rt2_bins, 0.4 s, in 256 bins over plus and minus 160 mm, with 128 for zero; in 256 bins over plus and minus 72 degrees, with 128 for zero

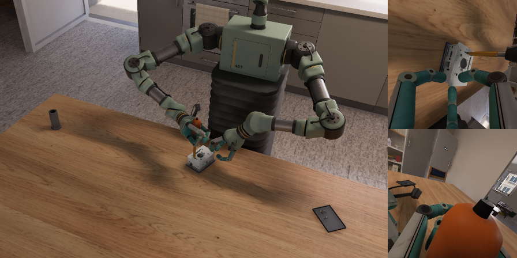R 531 -43 198, 61 79 2, 79 -61 -11, 0, tips 0 0 136, -14 -15 81, 1 -1 86. L 431 -26 66, 22 -63 -75, 47 -60 65, 26, tips 0 21 132, 18 -11 132, -18 -11 132. Base. Camera 1637 313 1158, -74 -27 -61, -37 93 4

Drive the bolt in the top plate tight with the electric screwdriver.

0 129 130 135 128 128 128 252 128 128 128 126 127 127 128 128 128 128 128 128 128 128 128 209 128 128 128 128 128 128 128 128 128 128 128 128
